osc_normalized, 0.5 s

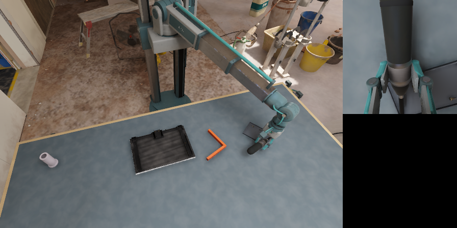R 847 272 42, 9 -23 -97, -94 -34 0, 34. Base. Camera 1177 -277 909, -59 14 -79, 27 96 -3

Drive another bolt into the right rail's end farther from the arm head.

[0.000, -0.001, 0.001, 0.174, -0.439, 0.140, 1.00, 0.000, 0.000, 0.000]
